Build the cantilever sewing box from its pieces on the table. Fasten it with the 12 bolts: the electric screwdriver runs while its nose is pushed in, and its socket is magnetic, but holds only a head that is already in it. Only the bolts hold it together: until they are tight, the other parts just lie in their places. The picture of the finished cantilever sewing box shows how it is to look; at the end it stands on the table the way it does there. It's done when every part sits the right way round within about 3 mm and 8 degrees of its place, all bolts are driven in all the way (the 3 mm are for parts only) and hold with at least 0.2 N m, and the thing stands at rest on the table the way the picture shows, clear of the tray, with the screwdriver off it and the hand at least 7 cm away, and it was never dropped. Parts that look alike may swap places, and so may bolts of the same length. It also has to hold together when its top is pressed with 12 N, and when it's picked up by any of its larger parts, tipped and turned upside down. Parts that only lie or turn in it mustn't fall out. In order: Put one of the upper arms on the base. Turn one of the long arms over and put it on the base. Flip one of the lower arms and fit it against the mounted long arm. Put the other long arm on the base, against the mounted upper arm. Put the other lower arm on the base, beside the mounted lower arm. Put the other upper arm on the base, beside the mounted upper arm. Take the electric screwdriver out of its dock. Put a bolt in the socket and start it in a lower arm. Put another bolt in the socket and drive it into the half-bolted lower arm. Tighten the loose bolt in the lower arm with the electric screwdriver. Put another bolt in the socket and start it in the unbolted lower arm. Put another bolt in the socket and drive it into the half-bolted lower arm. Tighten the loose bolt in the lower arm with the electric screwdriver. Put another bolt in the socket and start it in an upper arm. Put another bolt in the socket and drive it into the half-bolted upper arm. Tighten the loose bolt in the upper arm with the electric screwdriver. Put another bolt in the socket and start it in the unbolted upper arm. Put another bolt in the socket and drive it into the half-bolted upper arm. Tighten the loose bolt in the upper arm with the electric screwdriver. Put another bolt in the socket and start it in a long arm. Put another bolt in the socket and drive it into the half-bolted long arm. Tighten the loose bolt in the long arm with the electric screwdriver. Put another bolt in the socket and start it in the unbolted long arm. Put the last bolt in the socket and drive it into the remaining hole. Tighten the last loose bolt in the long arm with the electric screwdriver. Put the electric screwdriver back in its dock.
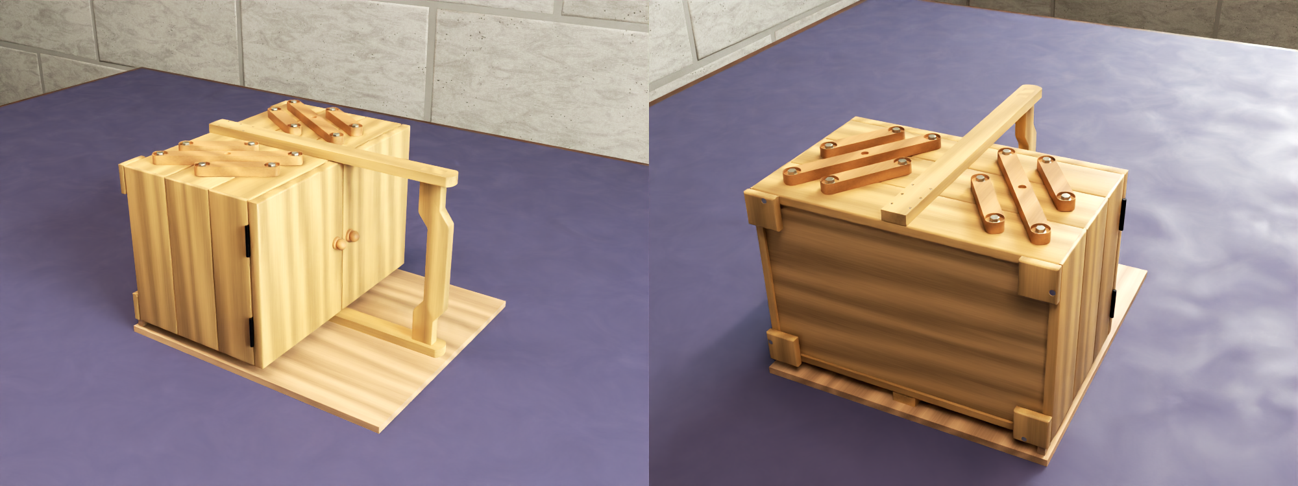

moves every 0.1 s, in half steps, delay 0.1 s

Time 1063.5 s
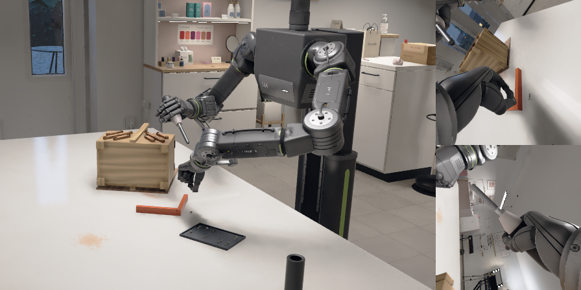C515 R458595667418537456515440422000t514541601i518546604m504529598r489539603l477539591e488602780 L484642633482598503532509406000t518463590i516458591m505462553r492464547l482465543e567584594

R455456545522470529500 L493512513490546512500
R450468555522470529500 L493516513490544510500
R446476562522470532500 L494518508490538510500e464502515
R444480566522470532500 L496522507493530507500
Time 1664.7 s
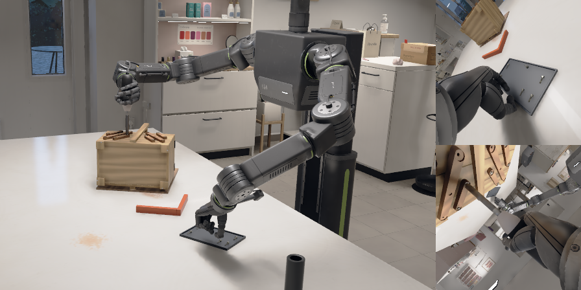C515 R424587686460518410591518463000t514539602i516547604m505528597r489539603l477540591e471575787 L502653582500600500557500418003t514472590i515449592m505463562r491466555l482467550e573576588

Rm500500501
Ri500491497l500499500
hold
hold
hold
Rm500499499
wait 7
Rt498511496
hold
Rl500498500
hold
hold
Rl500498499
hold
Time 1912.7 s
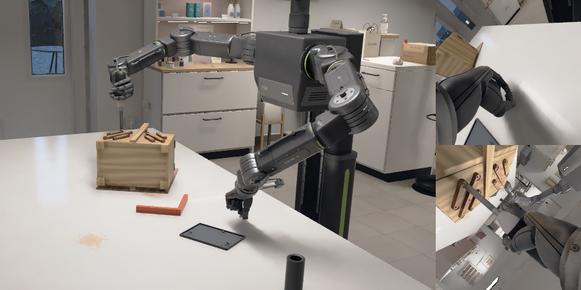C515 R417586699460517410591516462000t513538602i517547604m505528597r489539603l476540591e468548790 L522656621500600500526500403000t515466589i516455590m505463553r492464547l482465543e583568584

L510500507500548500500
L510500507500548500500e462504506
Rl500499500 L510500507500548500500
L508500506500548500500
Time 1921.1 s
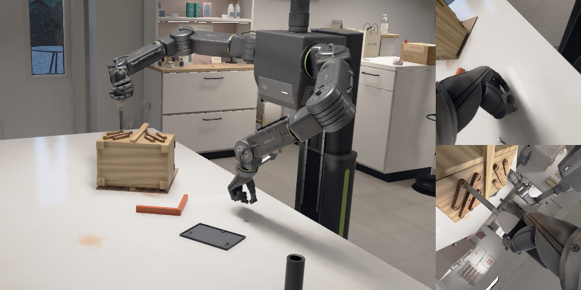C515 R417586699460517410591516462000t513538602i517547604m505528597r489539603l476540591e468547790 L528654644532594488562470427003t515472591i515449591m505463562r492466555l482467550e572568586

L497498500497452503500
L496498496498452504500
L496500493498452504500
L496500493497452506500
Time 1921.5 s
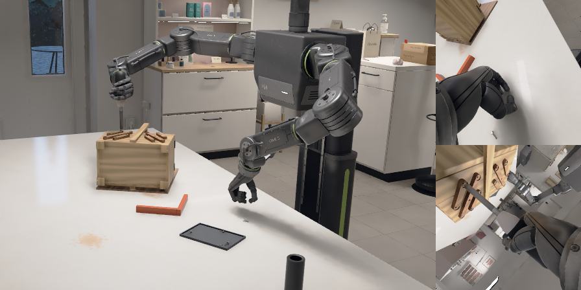C515 R417586699460517410591516462000t513538602i517547604m505528597r489539603l476540591e468547790 L527654645533594495580470448003t515472591i515449591m505463562r492466555l482467550e576570586

L497500491497452506500
L497498491497452506500
L499498487498452507500e525510501
L500498483498452507500
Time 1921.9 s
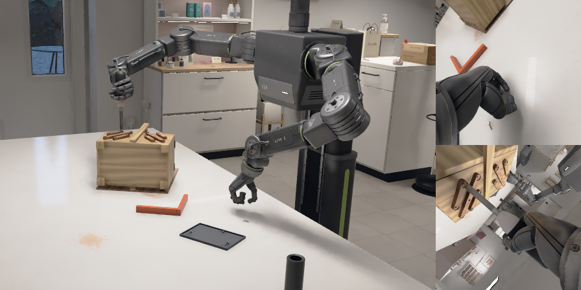C515 R417586699460517410591516462000t513538602i517547604m505528597r489539603l476540591e468547790 L526654643531595503591471472003t515472591i515449591m505463562r492466555l482467550e581573586

L501500480500452508500
L502500476500452508500
L502500476498454510500
Rl501498499 L504498475498454510500
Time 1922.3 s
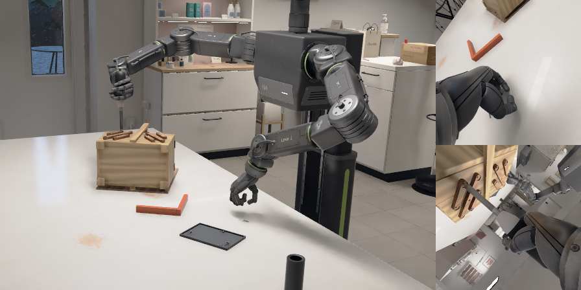C515 R417586699460517410591516462000t513538602i517547604m505528597r489539603l476540591e468547790 L525654640525596510597475498003t515472591i515449591m505463562r492466555l482467550e586574586

L502498473500452511500
L504498472500452511500
Rl500499500 L505500470500454511500
L507498469500454514500
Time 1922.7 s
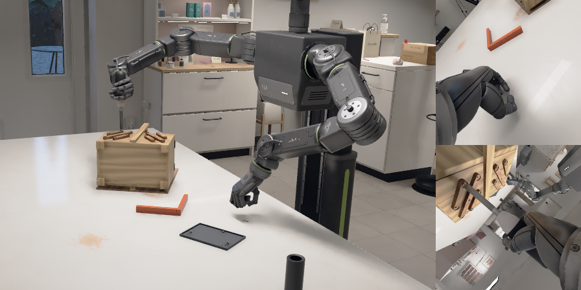C515 R417586699460517410591516462000t513538602i517547604m505528597r489539603l477539591e468547790 L525654636516598515595481524003t515472591i515449591m505463562r492466555l482467550e592575587

L508500465500454514500
L512498461498454516500
L514498459498456516500
L515500458498456518500
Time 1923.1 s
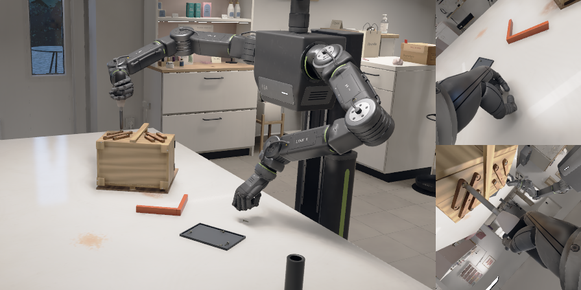C515 R417586699460517410591516462000t513538602i517547604m505528597r489539603l476540591e468547790 L525654630504598518587488548003t515472591i515449591m505463562r492466555l482467550e597575588

L514500459498454518500e520496503
L512500461500456517500
Rt497512495l501498499 L511500465500460514500
L509500472500468511500
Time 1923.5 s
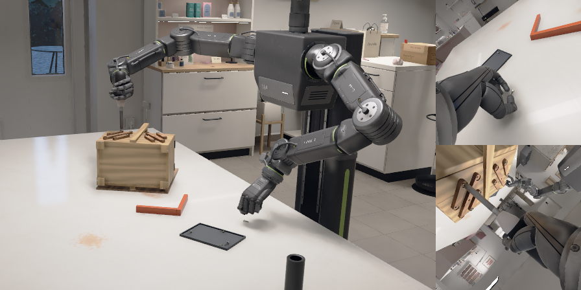C515 R417586699460517410591516462000t513538602i517547604m505528597r489539603l476540591e467547790 L527654623490598516573496568003t515472591i515449591m505463562r492466555l482467550e600575588

L508500479498478510500
L505500487498486507500
Rl500499500
hold
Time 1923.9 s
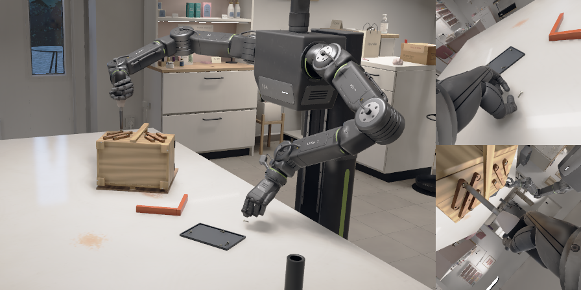C515 R417586699460517410591516462000t513539602i517547604m505528597r489539603l477539591e467547790 L528654620483598514564500577003t515472591i515449591m505463562r492466555l482467550e602575589

hold
L503498500
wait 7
Rt498511496
hold
hold
L501502501
L500502503
L497504506500502500500
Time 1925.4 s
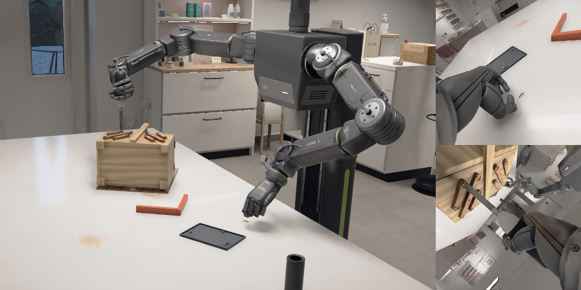C515 R417586699460517410591516462000t513538602i517547604m505528597r489539603l476540591e467547790 L528654620483597514563500577003t515472591i515449591m505463562r492466555l482467550e601575589

L496504507
L496506507500504500500
L496506507
L496506507
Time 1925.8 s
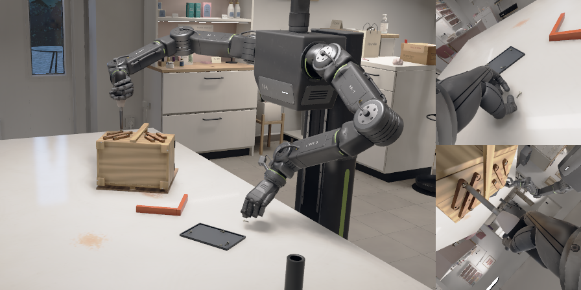C515 R417586699460517410591516462000t513538602i517547604m505528597r489539603l476540591e467547790 L527655621483598514565500576003t515472591i515449591m505463562r492466555l482467550e600576589

Rl501498499 L496508507500502500500
L494508508500504500500
L496508507
Rl500499500 L496506507
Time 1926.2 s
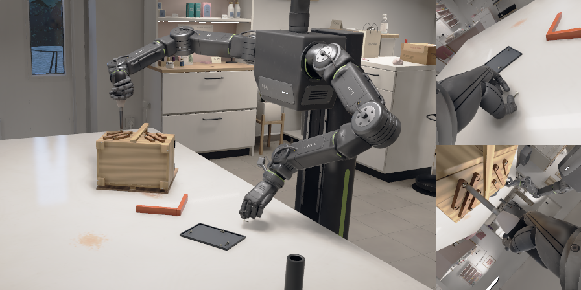C515 R417586699460517410591516462000t513538602i517547604m505528597r489539603l477539591e467547790 L525656622483598515566500575003t515472591i515449591m505463562r492466555l482467550e599578589

L498504504
L500506503
L501508501
L501510501
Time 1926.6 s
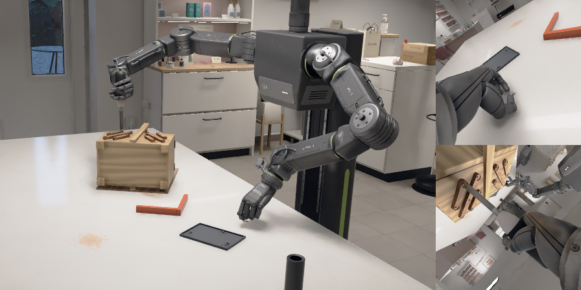C515 R417586699460517410591516462000t513538602i517547604m505528597r489539603l476540591e467547790 L525657623483598515566500575003t515472591i515449591m505463562r492466555l482467550e598579590

L501510501
L503508500
L503506500
Rl501498499 L503504500
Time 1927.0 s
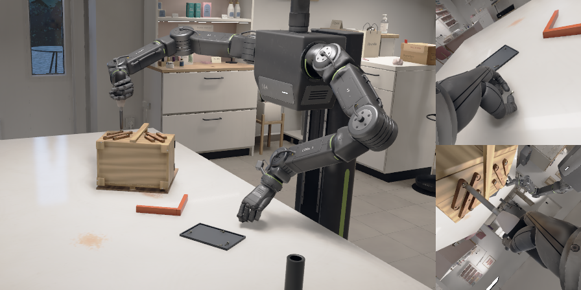C515 R417586699460517410591516462000t513538602i517547604m505528597r489539603l476540591e467547790 L525659623483598515566500575003t515472591i515449591m505463562r492466555l482467550e598580590

hold
L500502500
Rl501499500 L500502500
L501504499
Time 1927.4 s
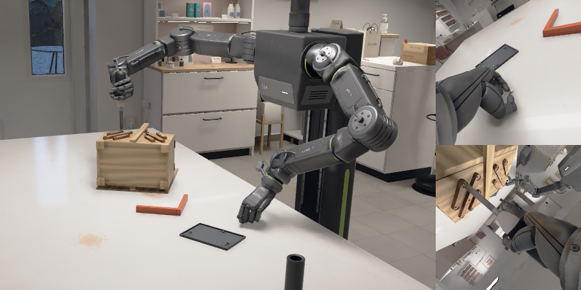C515 R417586699460517410591516462000t513538602i517547604m505528597r489539603l477539591e467547790 L525660623483598515566500575003t515472591i515449591m505463562r492466555l482467550e598580590

Rl500499500
L503498500
hold
Lt499501500
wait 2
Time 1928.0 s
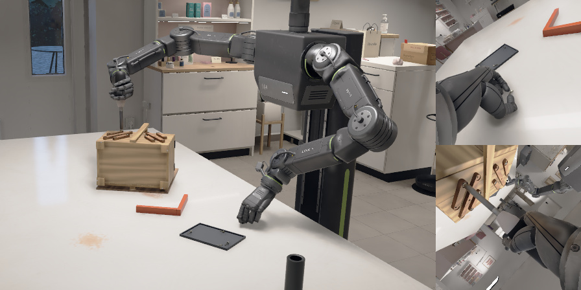C515 R417586699460517410591516462000t513538602i517547604m505528597r489539603l476540591e467547790 L525660623483598515566500575003t514472590i515449591m505463562r492466555l482467550e598580590

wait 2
Rl501498499 L503502500
L503504500t500498500i500502500
L501504501t500498499i500502499
Lt501495498i501504498m500500498r500500498l500500498
Rl500499500 Lt501494498i501505498m500500497
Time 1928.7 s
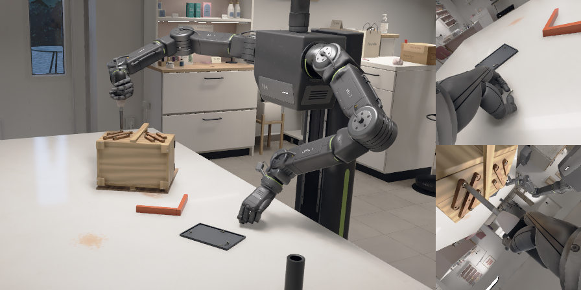C515 R417586699460517410591516462000t513538602i517547604m505528597r489539603l477539591e467547790 L525660623483598515566500575001t514471590i515450591m505463562r492466555l482467550e598580590

L501502499r500500497
Li500503499m500500497l501500498
Lt500498500i500502500r500500498
Lt500497499i500503499m500500497r500500498l500500498
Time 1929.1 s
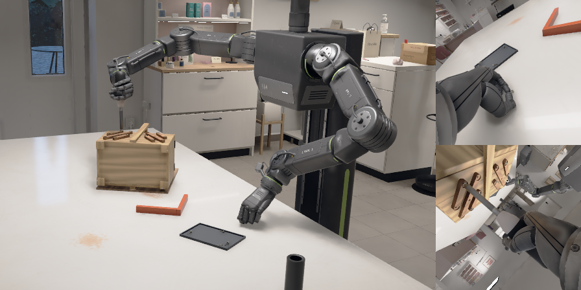C515 R417586699460517410591516462000t513538602i517547604m505528597r489539603l476540591e467547790 L525660623483598515566500575000t515466588i516454590m505463558r492466552l483467547e598581590

Lr500500498l500500498
Li501504499m500500497r500500498
Lt500497499r500500498l500499498
Rl501498499 Lm500500498r500499498
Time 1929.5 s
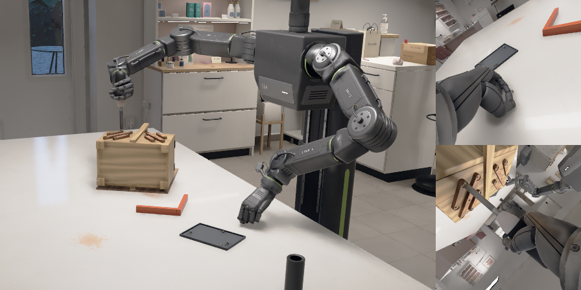C515 R417586699460517410591516462000t513538602i517547604m505528597r489539603l476540591e467547790 L525660623483598515566500575000t515466589i516455590m505463555r492467550l482467545e598580590

Lt500496499m500499498
Lr500499499l500499499
hold
Rl500499500 Lr500499499l500499499
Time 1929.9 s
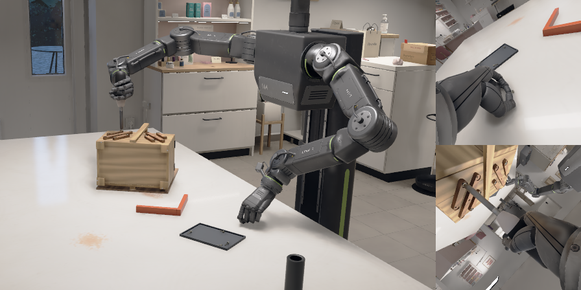C515 R417586699460517410591516462000t513538602i517547604m505528597r489539603l476540591e467547790 L525660623483598515566500575000t515466589i516455591m505462553r492465548l482465543e598580590

hold
L501498501
L501494501r499499499
Rt497512495 L501488501
L503484500t500495498i500505498
L503482500
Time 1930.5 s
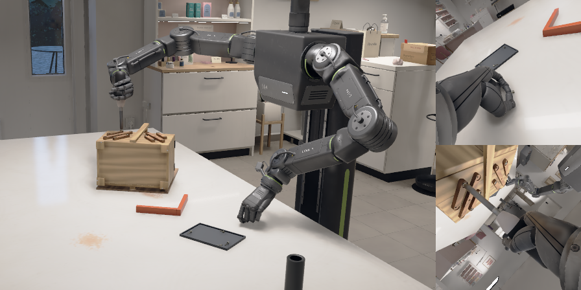C515 R417586699460517410591516462000t513539602i517547604m505528597r489539603l476540591e467547790 L525659623484598515566500575000t515466589i516455591m505462553r491464547l482465543e598580590

L501484501t501495498i501505497
L501486501
Rl501498499
hold
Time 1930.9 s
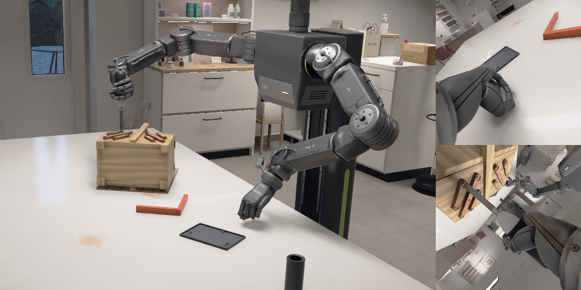C515 R417586699460517410591516462000t513539602i517547604m505528597r489539603l476540591e467547790 L525657623483598515566500575000t515466590i516455591m505462553r491464547l482465543e599579590

hold
hold
Rl500499500
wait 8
Rt498511496
hold
hold
hold
hold
Rl501498499
hold
hold
Rl500499500
hold
hold
hold
hold
hold
Rl501498499 Lt501495498
hold
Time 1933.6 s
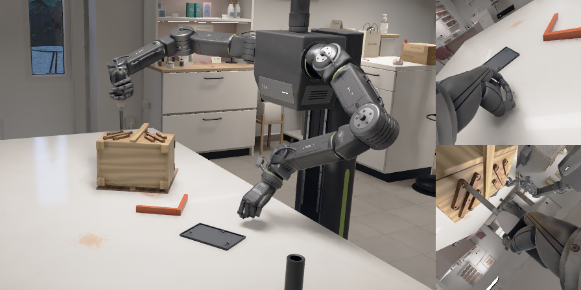C515 R417586699460517410591516462000t513538602i517547604m505528597r489539603l476540591e467547790 L525657623483598515566500575000t515466590i517455591m505462553r491464547l482465543e599579590

hold
Rl501499500
hold
Rl500499500
Lt502495497
hold
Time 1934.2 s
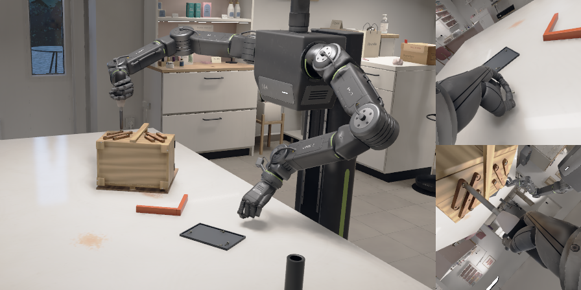C515 R417586699460517410591516462000t513538602i517547604m505528597r489539603l476540591e467547790 L525657623483598515566500575000t515465590i517455591m505462553r491464547l482465543e599579590

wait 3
Rl501498499
hold
hold
Rl501499500
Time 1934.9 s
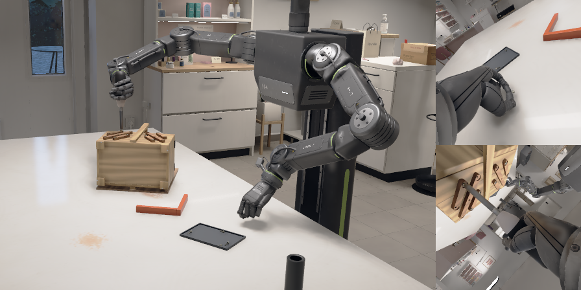C515 R417586699460517410591516462000t513539602i517547604m505528597r489539603l476540591e467547790 L525657623483598515566500575000t516466590i517455591m505462553r491464547l482465543e599579590

hold
hold
hold
hold
hold
hold
hold
hold
hold
hold
hold
hold
hold
hold
hold
hold
Rt497512495
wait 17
R503496500l502498499 L499498499
R503492500 L496494496
R504488499 L489486494
R506486497 L480480491
R510484490499502496500 L472472488
